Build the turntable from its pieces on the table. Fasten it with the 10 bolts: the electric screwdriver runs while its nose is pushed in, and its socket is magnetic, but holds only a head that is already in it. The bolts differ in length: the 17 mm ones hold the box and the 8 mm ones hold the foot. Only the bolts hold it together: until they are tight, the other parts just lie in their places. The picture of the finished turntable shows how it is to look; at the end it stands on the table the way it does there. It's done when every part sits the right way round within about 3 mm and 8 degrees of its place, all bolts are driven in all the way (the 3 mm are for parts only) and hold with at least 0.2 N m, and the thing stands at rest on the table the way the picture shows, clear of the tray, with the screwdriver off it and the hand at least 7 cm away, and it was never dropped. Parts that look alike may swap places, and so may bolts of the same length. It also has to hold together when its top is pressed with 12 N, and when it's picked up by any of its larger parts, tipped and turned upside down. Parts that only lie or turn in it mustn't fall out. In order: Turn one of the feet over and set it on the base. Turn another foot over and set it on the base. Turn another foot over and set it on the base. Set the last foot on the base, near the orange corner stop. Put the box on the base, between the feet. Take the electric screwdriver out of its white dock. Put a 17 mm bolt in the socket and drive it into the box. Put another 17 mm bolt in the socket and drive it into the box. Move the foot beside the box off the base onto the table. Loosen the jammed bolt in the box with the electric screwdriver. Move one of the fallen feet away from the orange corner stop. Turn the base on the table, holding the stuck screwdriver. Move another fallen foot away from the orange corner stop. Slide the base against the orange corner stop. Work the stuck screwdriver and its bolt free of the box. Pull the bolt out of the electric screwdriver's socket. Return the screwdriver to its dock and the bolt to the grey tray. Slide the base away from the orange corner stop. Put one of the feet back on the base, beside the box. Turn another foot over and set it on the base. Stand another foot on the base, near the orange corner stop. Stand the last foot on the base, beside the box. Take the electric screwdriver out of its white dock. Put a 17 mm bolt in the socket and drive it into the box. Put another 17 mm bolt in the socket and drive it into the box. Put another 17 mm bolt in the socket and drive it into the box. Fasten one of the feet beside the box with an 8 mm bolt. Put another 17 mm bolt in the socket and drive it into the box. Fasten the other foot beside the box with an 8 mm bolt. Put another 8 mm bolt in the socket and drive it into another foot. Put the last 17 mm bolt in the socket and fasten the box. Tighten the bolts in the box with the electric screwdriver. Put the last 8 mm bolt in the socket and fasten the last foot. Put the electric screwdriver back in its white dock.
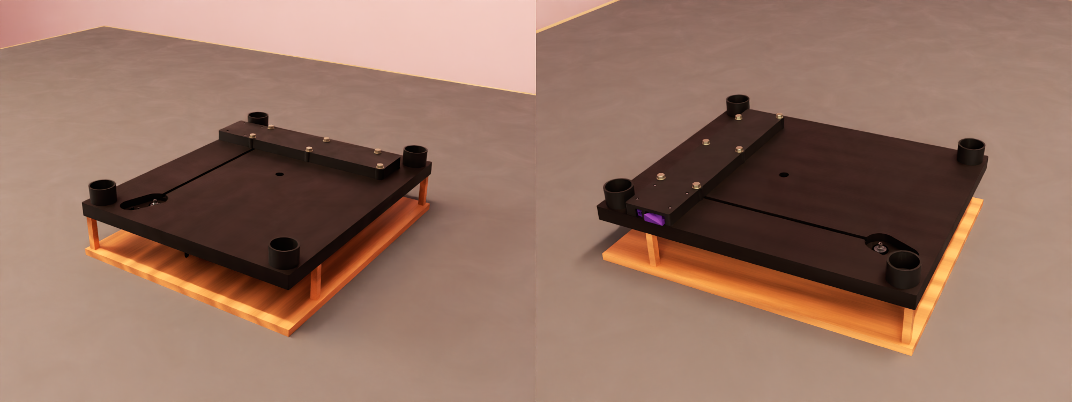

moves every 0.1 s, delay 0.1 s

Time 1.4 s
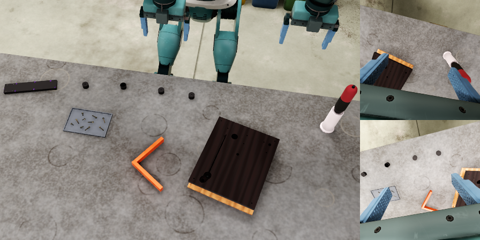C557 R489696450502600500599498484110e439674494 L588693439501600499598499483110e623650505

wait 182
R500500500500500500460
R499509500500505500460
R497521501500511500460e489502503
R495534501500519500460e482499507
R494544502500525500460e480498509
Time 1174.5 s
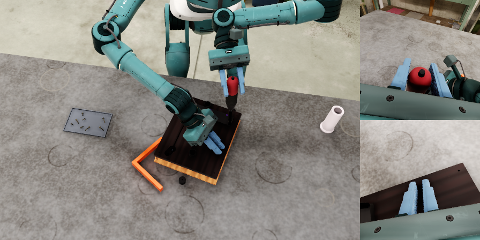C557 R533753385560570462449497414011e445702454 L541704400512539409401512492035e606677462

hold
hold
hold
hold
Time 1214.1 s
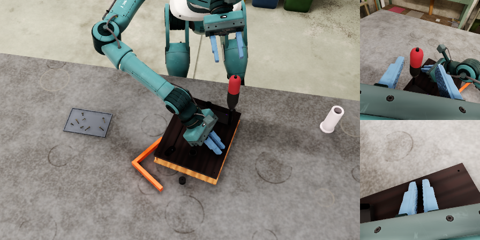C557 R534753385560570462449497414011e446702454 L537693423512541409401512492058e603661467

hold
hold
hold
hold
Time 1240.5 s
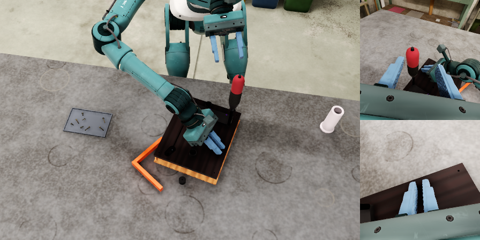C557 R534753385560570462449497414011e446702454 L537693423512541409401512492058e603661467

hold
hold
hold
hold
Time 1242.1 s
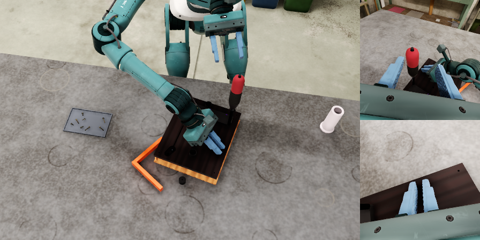C557 R534753385560570462449497414011e446702454 L537693423512541409401512492058e603661467

hold
hold
hold
hold
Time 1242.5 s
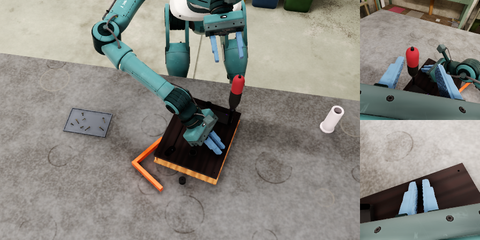C557 R534753385560570462449497414011e446702454 L537693423512541409401512492058e603661467

hold
hold
hold
hold
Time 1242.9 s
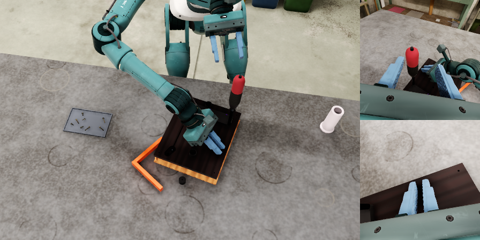C557 R534753385560570462449497414011e446702454 L537693423512541409401512492058e603661467

hold
hold
hold
hold
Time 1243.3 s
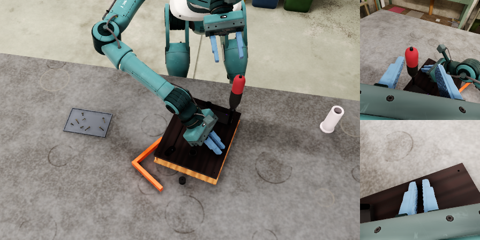C557 R534753385560570462449497414011e446702454 L537693423512541409401512492058e603661467

hold
hold
hold
hold
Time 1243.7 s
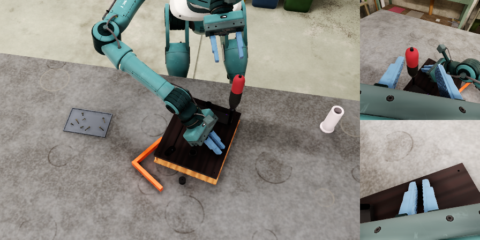C557 R534753385560570462449497414011e446702454 L537693423512541409401512492058e603661467

hold
hold
hold
hold
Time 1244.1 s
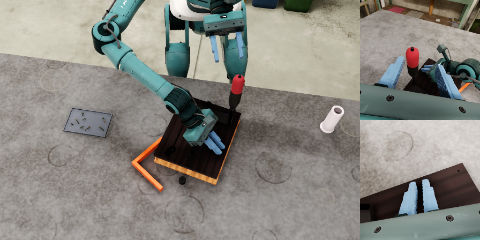C557 R534753385560570462449497414011e446702454 L537693423512541409401512492058e603661467

hold
hold
hold
hold
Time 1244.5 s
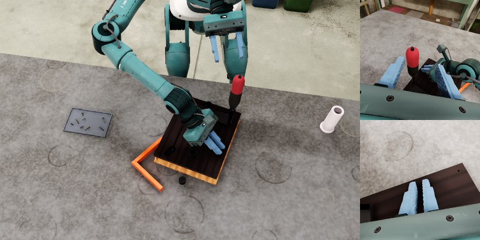C557 R534753385560570462449497414011e446702454 L537693423512541409401512492058e603661467

hold
hold
hold
hold
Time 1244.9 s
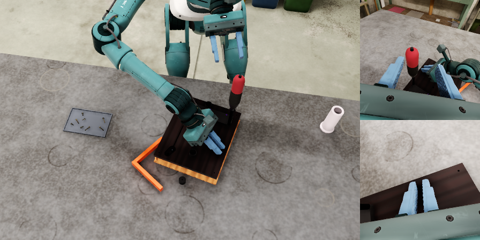C557 R534753385560570462449497414011e446702454 L537693423512541409401512492058e603661467

hold
hold
hold
hold
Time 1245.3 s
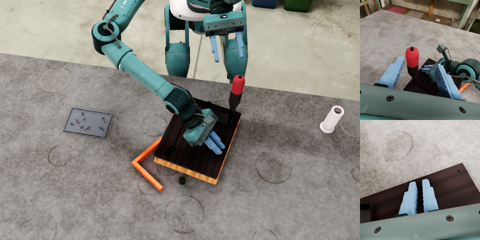C557 R534753385560570462449497414011e446702454 L537693423512541409401512492058e603661467

hold
hold
hold
hold
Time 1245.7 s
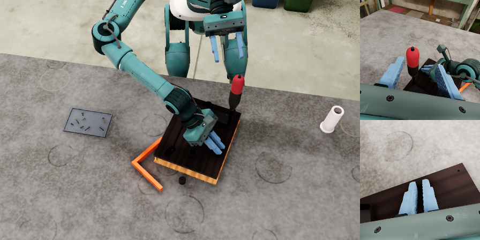C557 R534753385560570462449497414011e446702454 L537693423512541409401512492058e603661467

hold
hold
hold
hold
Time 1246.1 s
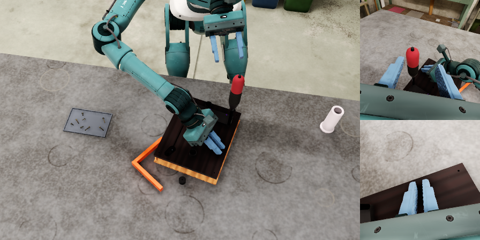C557 R534753385560570462449497414011e446702454 L537693423512541409401512492058e603661467

hold
hold
hold
hold
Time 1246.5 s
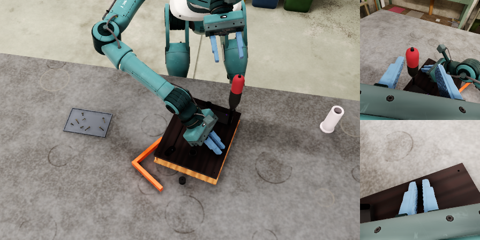C557 R534753385560570462449497414011e446702454 L537693423512541409401512492058e603661467

hold
hold
hold
hold
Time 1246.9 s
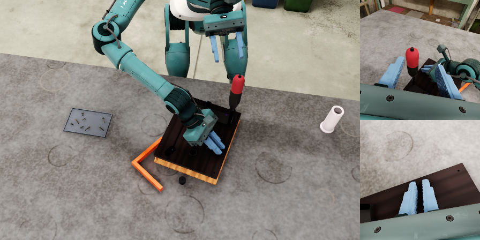C557 R534753385560570462449497414011e446702454 L537693423512541409401512492058e603661467

hold
hold
hold
hold
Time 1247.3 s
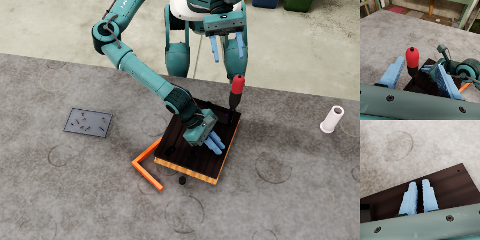C557 R534753385560570462449497414011e446702454 L537693423512541409401512492058e603661467

hold
hold
hold
hold
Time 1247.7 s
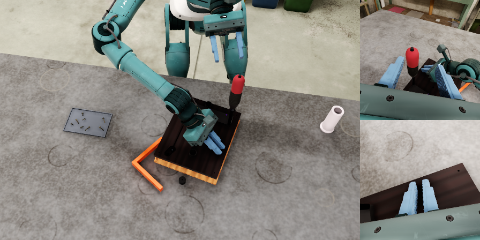C557 R534753385560570462449497414011e446702454 L537693423512541409401512492058e603661467

hold
hold
hold
hold
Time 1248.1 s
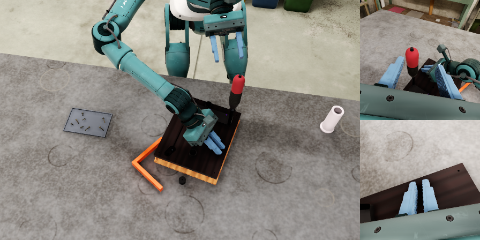C557 R534753385560570462449497414011e446702454 L537693423512541409401512492058e603661467

hold
hold
hold
hold
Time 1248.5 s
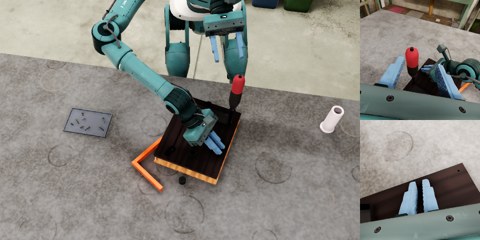C557 R534753385560570462449497414011e446702454 L537693423512541409401512492058e603661467

hold
hold
hold
hold
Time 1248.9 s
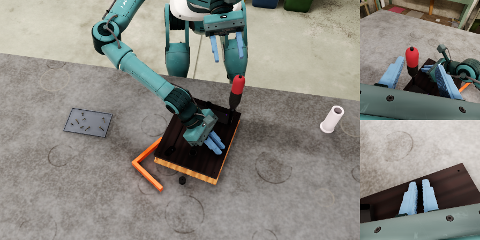C557 R534753385560570462449497414011e446702454 L537693423512541409401512492058e603661467

hold
hold
hold
hold
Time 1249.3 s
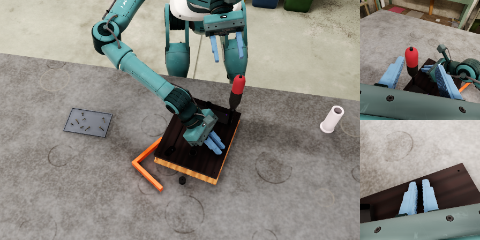C557 R534753385560570462449497414011e446702454 L537693423512541409401512492058e603661467

hold
hold
hold
hold
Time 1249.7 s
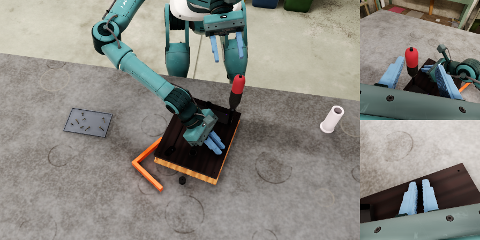C557 R534753385560570462449497414011e446702454 L537693423512541409401512492058e603661467

hold
hold
hold
hold
